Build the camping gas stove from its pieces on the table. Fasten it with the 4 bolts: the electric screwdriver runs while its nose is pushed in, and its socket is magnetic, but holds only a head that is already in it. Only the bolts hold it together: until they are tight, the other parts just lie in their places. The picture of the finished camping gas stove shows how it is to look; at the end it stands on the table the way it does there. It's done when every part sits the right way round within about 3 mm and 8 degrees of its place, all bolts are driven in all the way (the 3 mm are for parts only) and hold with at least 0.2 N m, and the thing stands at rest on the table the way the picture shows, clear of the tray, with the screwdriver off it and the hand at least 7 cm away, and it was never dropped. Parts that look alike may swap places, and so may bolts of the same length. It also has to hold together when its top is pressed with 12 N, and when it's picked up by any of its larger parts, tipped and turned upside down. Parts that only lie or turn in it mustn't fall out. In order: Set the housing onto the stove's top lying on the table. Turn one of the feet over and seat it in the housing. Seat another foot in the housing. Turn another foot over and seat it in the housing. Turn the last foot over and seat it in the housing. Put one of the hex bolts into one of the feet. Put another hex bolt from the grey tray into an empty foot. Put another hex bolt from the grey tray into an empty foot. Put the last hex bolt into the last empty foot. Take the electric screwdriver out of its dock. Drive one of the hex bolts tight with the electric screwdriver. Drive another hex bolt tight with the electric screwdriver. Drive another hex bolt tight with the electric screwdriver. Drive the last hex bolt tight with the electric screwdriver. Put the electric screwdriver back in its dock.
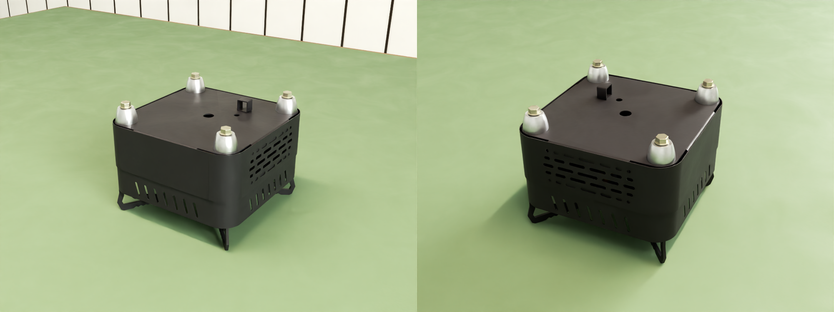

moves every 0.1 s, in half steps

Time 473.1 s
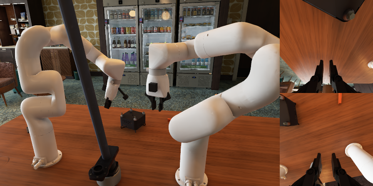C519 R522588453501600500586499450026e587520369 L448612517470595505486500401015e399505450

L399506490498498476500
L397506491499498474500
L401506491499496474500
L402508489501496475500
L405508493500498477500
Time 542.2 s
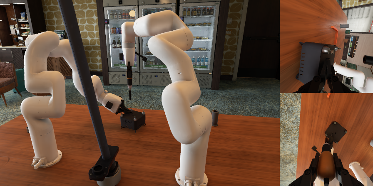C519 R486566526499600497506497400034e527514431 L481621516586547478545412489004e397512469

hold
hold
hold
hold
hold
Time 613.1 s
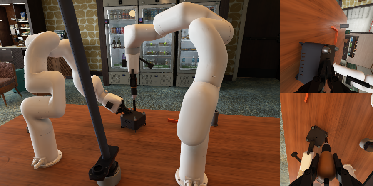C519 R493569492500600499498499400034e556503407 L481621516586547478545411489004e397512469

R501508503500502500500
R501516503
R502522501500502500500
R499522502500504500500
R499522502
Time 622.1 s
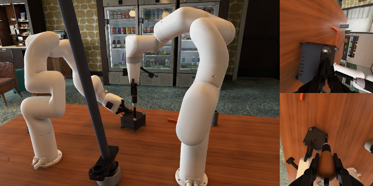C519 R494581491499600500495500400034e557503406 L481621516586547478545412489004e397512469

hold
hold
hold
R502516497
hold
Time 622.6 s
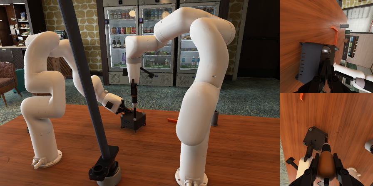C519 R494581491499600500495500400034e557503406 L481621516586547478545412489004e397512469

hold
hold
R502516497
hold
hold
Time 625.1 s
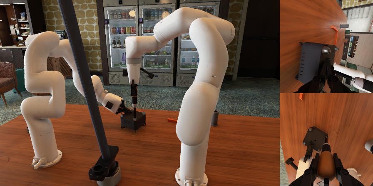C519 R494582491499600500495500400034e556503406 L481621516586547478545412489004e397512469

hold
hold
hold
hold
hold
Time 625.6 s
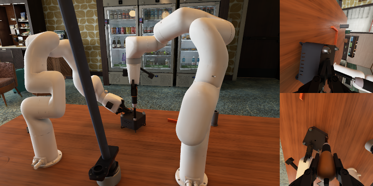C519 R494582491499600500495500400034e556503406 L481621516586547478545412489004e397512469

hold
hold
hold
hold
hold
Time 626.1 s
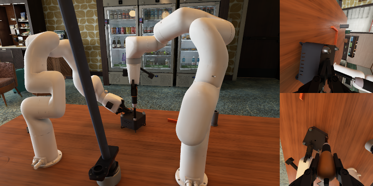C519 R494582491499600500495500400034e556503406 L481621516586547478545412489004e397512469

hold
hold
hold
hold
hold
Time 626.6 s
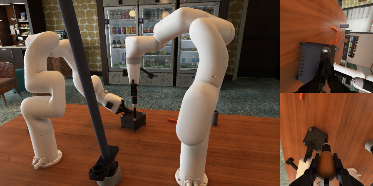C519 R494582491499600500495500400034e556503406 L481621516586547478545412489004e397512469

hold
hold
hold
hold
hold
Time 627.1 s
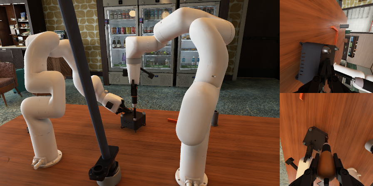C519 R494582491499600500495500400034e556503406 L481621516586547478545412489004e397512469

hold
hold
hold
hold
hold
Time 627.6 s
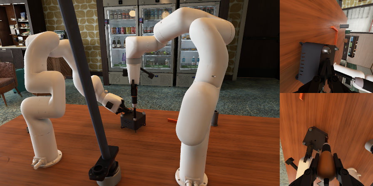C519 R494582491499600500495500400034e556503406 L481621516586547478545412489004e397512469

hold
hold
hold
hold
hold
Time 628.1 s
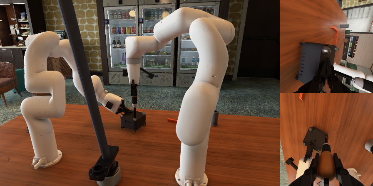C519 R494582491499600500495500400034e556503406 L481621516586547478545412489004e397512469

hold
hold
hold
hold
hold
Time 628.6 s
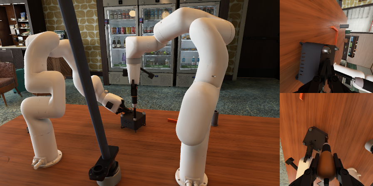C519 R494582491499600500495500400034e556503406 L481621516586547478545412489004e397512469

hold
hold
hold
hold
hold
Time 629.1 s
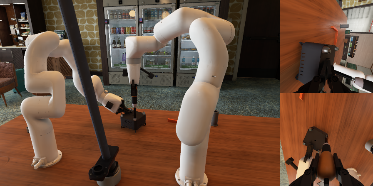C519 R494582491499600500495500400034e556503406 L481621516586547478545412489004e397512469

hold
hold
R502514497
R502504497
R502496497
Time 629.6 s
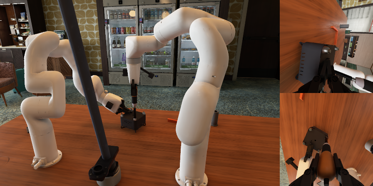C519 R494581491499600500495500400034e557503406 L481621516586547478545412489004e397512469

R502494497
R502494497
R501490498
R501484498
R500480500
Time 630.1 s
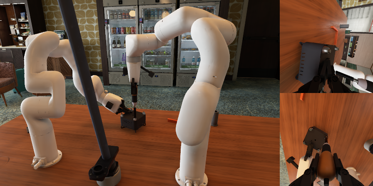C519 R494579491499600500495500400034e557503406 L481621516586547478545412489004e397512469

R497484505498498499500
R490482510498492499500
R481478517500486500500
R469474521499480502500
R462474529499476502500
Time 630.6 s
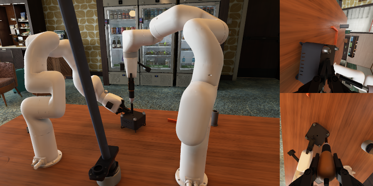C519 R489574495499600499508499400034e552503408 L481621516586547478545412489004e397512469

R455474534498470499500
R453480537497468501500
R453482537497470501500
R460486532499474502500
R467490525499478502500
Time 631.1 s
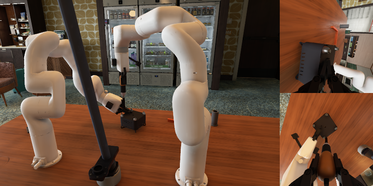C519 R477569504500600497535497406034e537506417 L481621516586547478545412489004e397512469

R478496517500486500500
R487498511500492500500
R493498505
hold
R500500500
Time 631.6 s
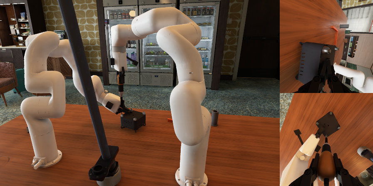C519 R474569506500600496539497408034e533508419 L481621516586547478545412489004e397512469

R500500500500498500500
hold
hold
hold
hold
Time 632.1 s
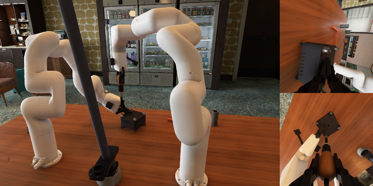C519 R474569506500600496540497409034e533508419 L481621516586547478545412489004e397512469

hold
hold
hold
hold
hold
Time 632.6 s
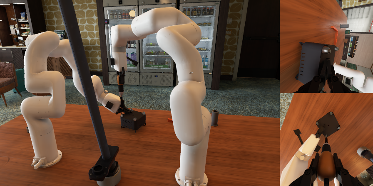C519 R474569506500600496540497409034e533508419 L481621516586547478545412489004e397512469

hold
hold
hold
hold
hold
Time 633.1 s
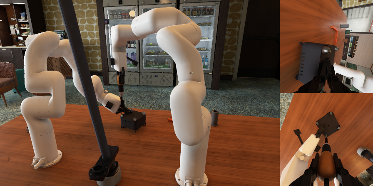C519 R474569506500600496540497409034e533508419 L481621516586547478545412489004e397512469

hold
hold
hold
hold
hold
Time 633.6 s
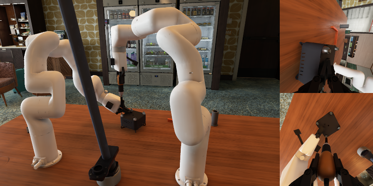C519 R474569506500600496540497409034e533508419 L481621516586547478545412489004e397512469

hold
hold
hold
hold
hold
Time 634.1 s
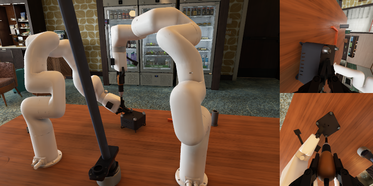C519 R474569506500600496540497409034e533508419 L481621516586547478545412489004e397512469

hold
hold
hold
hold
hold
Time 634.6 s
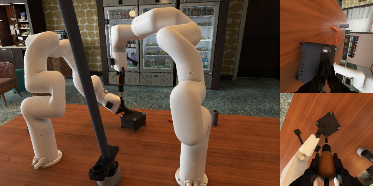C519 R474569506500600496540497409034e533508419 L481621516586547478545412489004e397512469

hold
hold
hold
hold
hold
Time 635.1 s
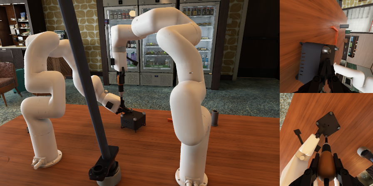C519 R474569506500600496540497409034e533508419 L481621516586547478545412489004e397512469

hold
hold
hold
hold
hold
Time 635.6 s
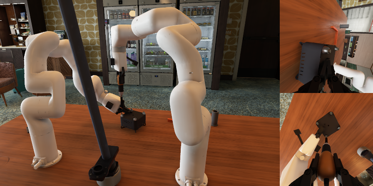C519 R474569506500600496540497409034e533508419 L481621516586547478545412489004e397512469

hold
hold
hold
hold
hold
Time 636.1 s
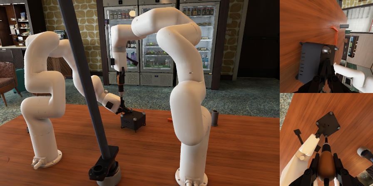C519 R474569506500600496540497409034e533508419 L481621516586547478545412489004e397512469

hold
hold
hold
hold
hold
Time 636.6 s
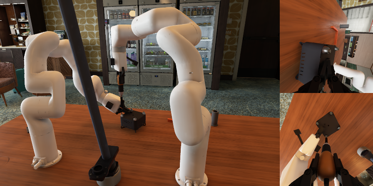C519 R474569506500600496540497409034e533508419 L481621516586547478545412489004e397512469

hold
hold
hold
hold
hold
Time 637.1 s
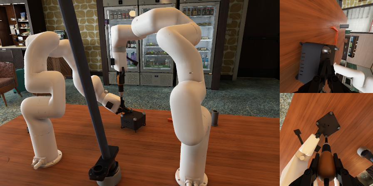C519 R474569506500600496540497409034e533508419 L481621516586547478545412489004e397512469

hold
hold
hold
hold
hold
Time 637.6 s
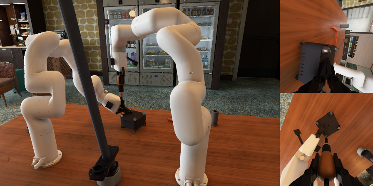C519 R474569506500600496540497409034e533508419 L481621516586547478545412489004e397512469

hold
hold
hold
hold
hold
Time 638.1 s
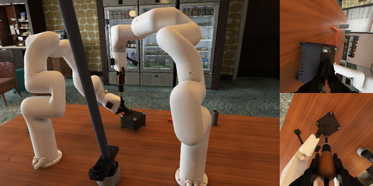C519 R474569506500600496540497409034e533508419 L481621516586547478545412489004e397512469

hold
hold
hold
hold
hold
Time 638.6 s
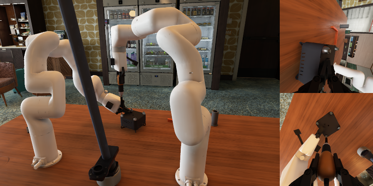C519 R474569506500600496540497409034e533508419 L481621516586547478545412489004e397512469

R500500500500498500500
R498502499500494500500
R495504497501488498500
R495506497502484497500
R494510494502478497500
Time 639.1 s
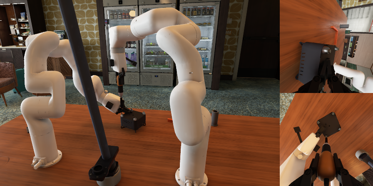C519 R473571505502600498549497413034e533508419 L481621516586547478545412489004e397512469

R492512493502472497500
R491514492504468498500
R491514492505468496500
R492514493503470495500
R490512494503470495500
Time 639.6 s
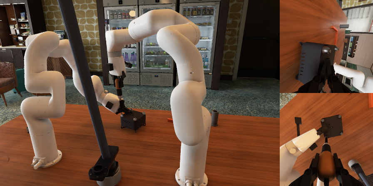C519 R471575504506600502572497431034e533508418 L481621516586547478545412489004e397512469

R494512494500476496500
R496510495500482496500
R497504498501488498500
R497504498500494500500
hold
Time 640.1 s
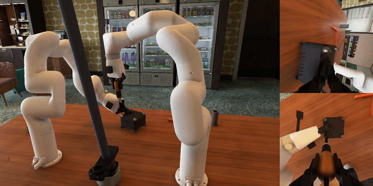C519 R470577503508600503580495440034e532508418 L481621516586547478545412489004e397512469

hold
hold
hold
hold
hold
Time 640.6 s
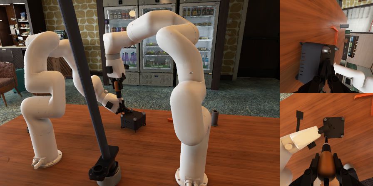C519 R470577503508600503580495440034e532508418 L481621516586547478545412489004e397512469

R500498500500498500500
hold
hold
hold
hold
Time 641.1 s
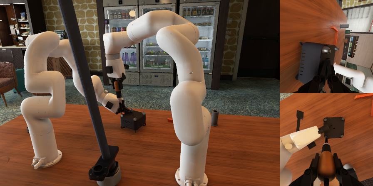C519 R470577503508600503581495441034e532508418 L481621516586547478545412489004e397512469

hold
hold
hold
hold
hold
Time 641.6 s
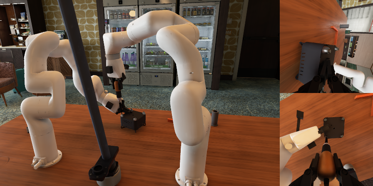C519 R470577503508600503581495441034e532508418 L481621516586547478545412489004e397512469

hold
hold
hold
hold
hold
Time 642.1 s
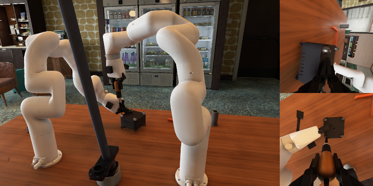C519 R470577503508600503581495441034e532508418 L481621516586547478545412489004e397512469

hold
hold
hold
hold
hold
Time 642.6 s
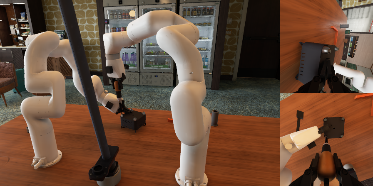C519 R470577503508600503581495441034e532508418 L481621516586547478545412489004e397512469

hold
hold
hold
hold
hold
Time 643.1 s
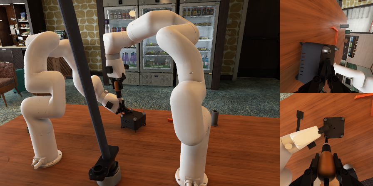C519 R470577503508600503581495441034e532508418 L481621516586547478545412489004e397512469

hold
hold
hold
hold
hold
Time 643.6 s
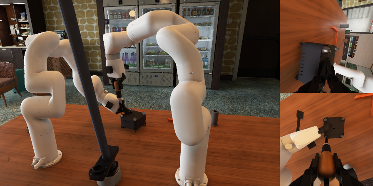C519 R470577503508600503581495441034e532508418 L481621516586547478545412489004e397512469

hold
hold
hold
hold
hold
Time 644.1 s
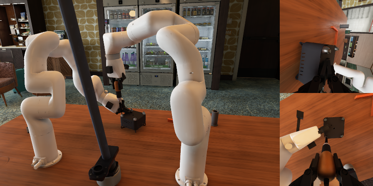C519 R470577503508600503581495441034e532508418 L481621516586547478545412489004e397512469

hold
hold
hold
R500500500
R500504500
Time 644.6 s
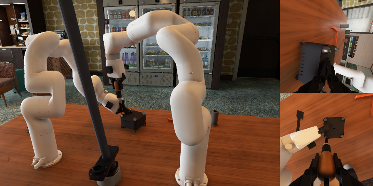C519 R470578503508600503581495441034e532508418 L481621516586547478545412489004e397512469

R502506501
R502506501
R502504501
R500504500
hold
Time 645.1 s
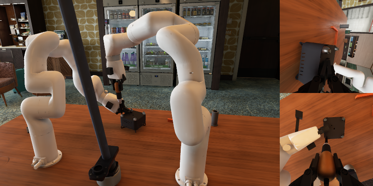C519 R471579503508600503581495441034e532508418 L481621516586547478545412489004e397512469

R500500500
hold
hold
hold
L499510497
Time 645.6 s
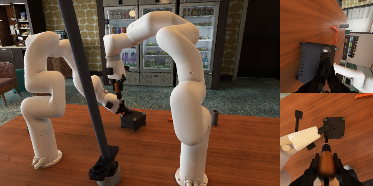C519 R471580503508600503581495441034e532508418 L481621516586547478545412489004e397512469

hold
hold
L499508497
hold
hold
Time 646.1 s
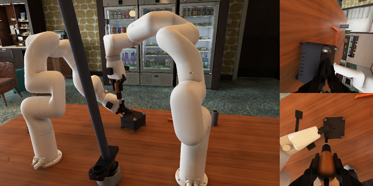C519 R471579503508600503581495441034e532508418 L481621516586547478545411489004e397512469

hold
hold
hold
hold
R502500501
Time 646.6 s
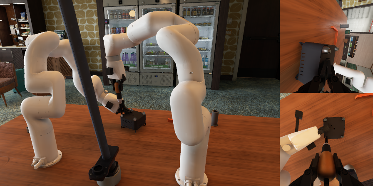C519 R471579503508600503581495441034e532508418 L481621516586547478545412489004e397512469

R510500503499500506500
R518500506496500511500
R519502507496500511500
R514506504497500505500
R507512500
